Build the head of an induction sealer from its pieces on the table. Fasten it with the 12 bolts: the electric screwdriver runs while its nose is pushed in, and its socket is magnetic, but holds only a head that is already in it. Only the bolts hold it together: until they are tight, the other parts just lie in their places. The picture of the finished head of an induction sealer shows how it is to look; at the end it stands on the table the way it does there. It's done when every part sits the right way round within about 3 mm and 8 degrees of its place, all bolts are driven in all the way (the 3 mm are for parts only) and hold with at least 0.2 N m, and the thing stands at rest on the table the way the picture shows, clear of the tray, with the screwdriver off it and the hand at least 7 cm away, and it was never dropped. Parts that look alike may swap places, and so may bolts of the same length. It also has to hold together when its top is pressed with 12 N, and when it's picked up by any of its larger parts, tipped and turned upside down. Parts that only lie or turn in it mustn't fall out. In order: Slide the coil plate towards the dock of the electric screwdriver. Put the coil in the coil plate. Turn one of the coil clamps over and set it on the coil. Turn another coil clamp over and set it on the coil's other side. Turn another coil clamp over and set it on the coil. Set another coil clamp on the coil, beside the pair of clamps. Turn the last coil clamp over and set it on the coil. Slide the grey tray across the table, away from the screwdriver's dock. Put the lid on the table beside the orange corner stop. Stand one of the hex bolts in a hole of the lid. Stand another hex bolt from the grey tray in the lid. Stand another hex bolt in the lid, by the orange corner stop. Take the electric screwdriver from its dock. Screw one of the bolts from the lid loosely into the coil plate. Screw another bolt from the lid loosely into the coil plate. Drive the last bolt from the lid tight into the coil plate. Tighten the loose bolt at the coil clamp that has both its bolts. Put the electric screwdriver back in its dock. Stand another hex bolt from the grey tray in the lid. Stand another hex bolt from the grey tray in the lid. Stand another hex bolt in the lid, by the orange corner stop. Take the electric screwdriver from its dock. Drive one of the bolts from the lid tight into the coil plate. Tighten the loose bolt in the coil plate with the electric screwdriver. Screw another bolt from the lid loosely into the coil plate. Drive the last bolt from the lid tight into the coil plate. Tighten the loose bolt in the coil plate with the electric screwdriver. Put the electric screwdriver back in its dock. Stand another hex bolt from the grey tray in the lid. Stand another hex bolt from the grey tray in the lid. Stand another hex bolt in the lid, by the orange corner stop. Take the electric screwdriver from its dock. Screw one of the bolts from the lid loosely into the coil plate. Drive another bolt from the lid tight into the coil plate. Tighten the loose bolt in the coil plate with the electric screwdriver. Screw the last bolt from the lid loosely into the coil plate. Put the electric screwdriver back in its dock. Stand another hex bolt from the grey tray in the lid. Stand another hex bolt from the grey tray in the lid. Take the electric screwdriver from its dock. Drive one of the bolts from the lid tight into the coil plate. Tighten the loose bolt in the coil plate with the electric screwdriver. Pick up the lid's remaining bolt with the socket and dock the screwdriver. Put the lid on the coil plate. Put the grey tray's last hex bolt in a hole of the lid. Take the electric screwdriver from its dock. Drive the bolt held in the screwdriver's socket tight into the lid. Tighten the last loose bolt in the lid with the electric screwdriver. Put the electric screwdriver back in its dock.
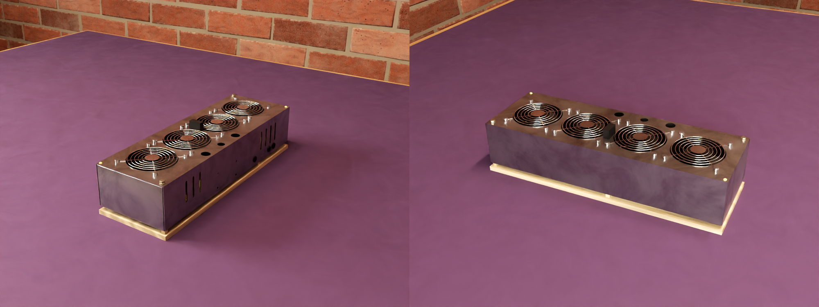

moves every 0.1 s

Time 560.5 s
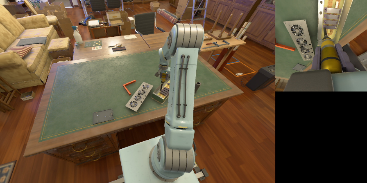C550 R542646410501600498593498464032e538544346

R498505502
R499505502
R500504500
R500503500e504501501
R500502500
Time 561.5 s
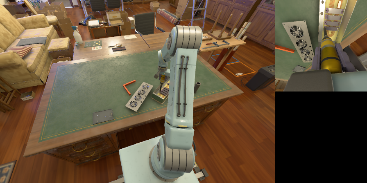C550 R541650411501600498593498464032e538547349

hold
hold
hold
hold
hold
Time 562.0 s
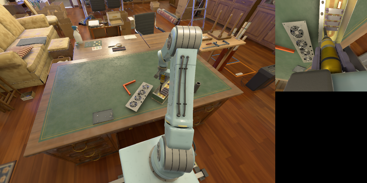C550 R541650411501600498593498464032e538547349

R500499499
R500498499
R500497499
R500498498
hold
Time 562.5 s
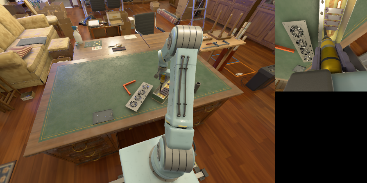C550 R541650410501600498593498464032e538546348

R501501499
R501501500
hold
R500500500
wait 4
R500499500
R500498500
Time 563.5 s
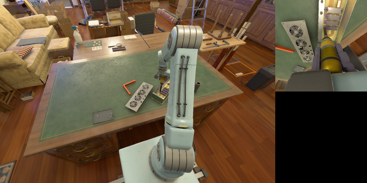C550 R542650410501600498593498464032e538546348

R500497500
R500498502
R500500502
R500502500
R501502499
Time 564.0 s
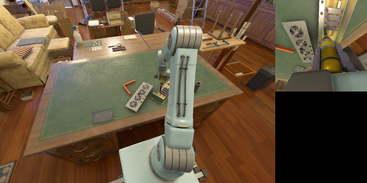C550 R542650410501600498593498464032e538547348

hold
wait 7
R499500500
R499501500
R500502500
R500502500
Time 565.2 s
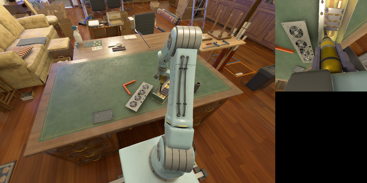C550 R542651410501600498593498464032e538547349

R500503500
R500504500
R499504500
hold
hold
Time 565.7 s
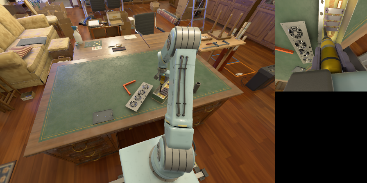C550 R541652410502600498593497464032e538548350

R500503500
hold
hold
hold
hold
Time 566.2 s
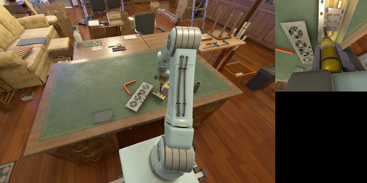C550 R542652410502600498593498464032e538548350

hold
hold
hold
hold
hold
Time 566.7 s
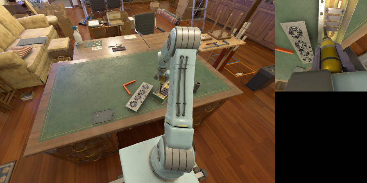C550 R542652410502600498593498464032e538548350

hold
hold
hold
hold
hold
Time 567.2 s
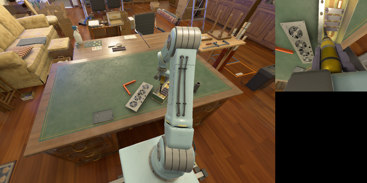C550 R542652410502600498593498464032e538548350

R500503501
R500504500
hold
R499503500
hold
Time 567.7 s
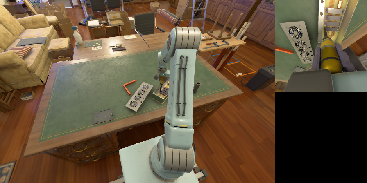C550 R542653410502600498593498464032e538548350

hold
R500504501
hold
R499503500
hold
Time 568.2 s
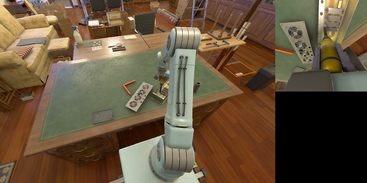C550 R542653410502600497593497464032e538548350

R500503500
hold
R500503501
hold
R500503500
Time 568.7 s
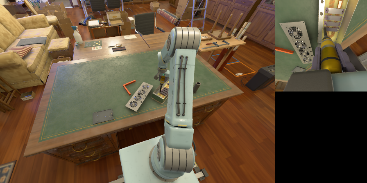C550 R542653410502600497593497464032e538548350

hold
R500504500
hold
R499503501
R499503501
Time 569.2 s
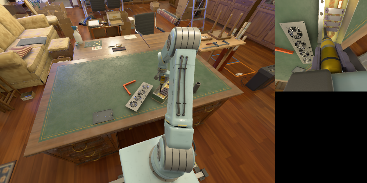C550 R542653410502600497593497464032e538548350

hold
hold
hold
hold
hold
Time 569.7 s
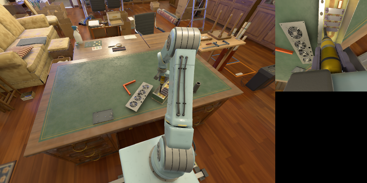C550 R542653410502600497593497464032e538548350

hold
hold
hold
hold
hold
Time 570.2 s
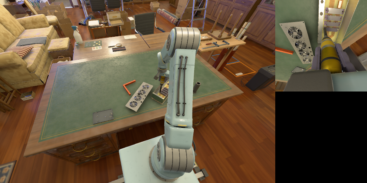C550 R542653410502600497593497464032e538548350

hold
hold
hold
hold
hold
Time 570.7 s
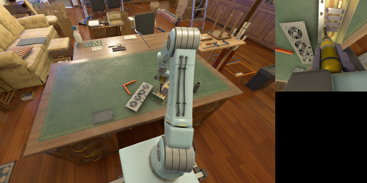C550 R542653410502600497593497464032e538548350

hold
R500500501
R500498500
hold
R499501500
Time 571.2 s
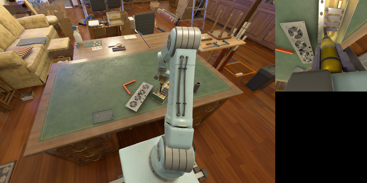C550 R542653410502600497593498464032e538548350

R499504501
R499506501
hold
R500503501501500501500
hold
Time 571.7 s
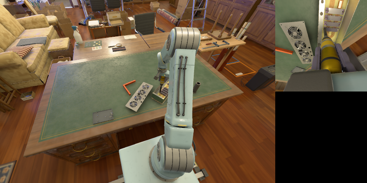C550 R542653410502600497593497465032e538549350

hold
hold
hold
hold
hold
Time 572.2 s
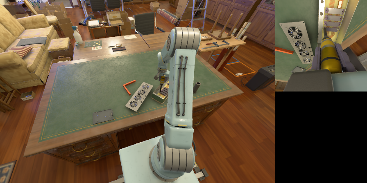C550 R542653410502600497593497464032e538549350

hold
R500501500
R500497500
R501496500
R501497500
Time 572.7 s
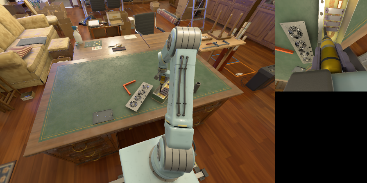C550 R542653410501600498593498464032e539548349

R500496500
hold
R500496501
hold
hold
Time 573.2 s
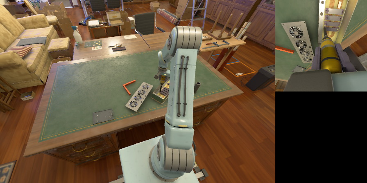C550 R542651410501600498593498464032e539547349

R500500499
hold
R500498500
R501495499
R504492497
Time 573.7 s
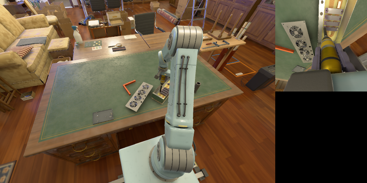C550 R542650410501600498593499464032e539547348

R511492492
R518494487501500500500
R521496482
R521497480501500501500
R517498484
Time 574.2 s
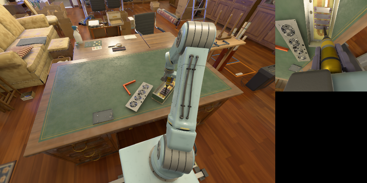C550 R552648402500600500593500464032e544542343

R512500490
R505500496
hold
R500499500
hold
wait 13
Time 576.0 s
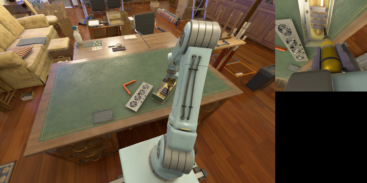C550 R554648400500600500593500464032e546541341

R502501499
R503503499
R503505499
R502505500
R501504501
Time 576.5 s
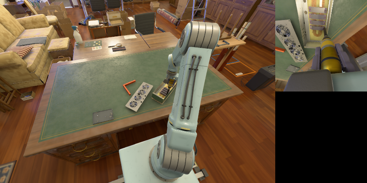C550 R555651400500600500593500464032e547542342

R500503501
hold
hold
hold
hold
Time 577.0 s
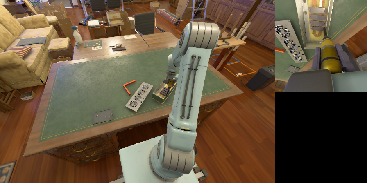C550 R555651400500600500593500464032e547543343

hold
hold
R499500500
R497500498
R496501498
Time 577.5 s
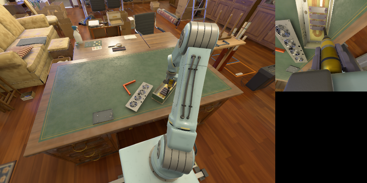C550 R554651400500600500593500464032e546542343

R499501501
R501501504
R500501502
R498500499
R499500501
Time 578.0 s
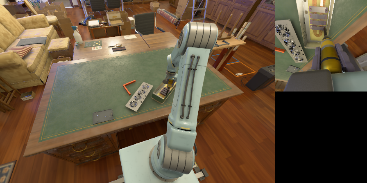C550 R554651400500600500593500464032e546543343

R501500504
R502499502
R501499499
hold
hold
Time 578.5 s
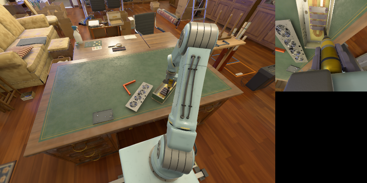C550 R554651400500600499593500464032e546543343

hold
hold
hold
hold
hold
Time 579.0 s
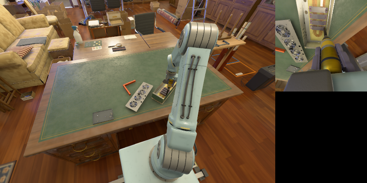C550 R554651400500600499593500464032e546543343

R500500500
R500502500
R500503500
R499505501
R499505501
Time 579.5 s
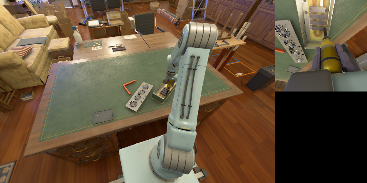C550 R554652400500600499593500464032e546543344

R499504501
R499504500
hold
hold
hold
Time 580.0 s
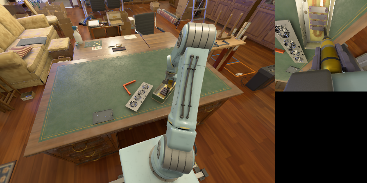C550 R554653400501600499593499464032e546543344

R500503501
hold
hold
hold
R499503500
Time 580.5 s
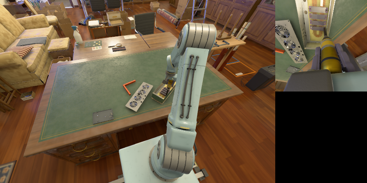C550 R554653401500600499593499464032e546543344

hold
R500503500
hold
hold
hold
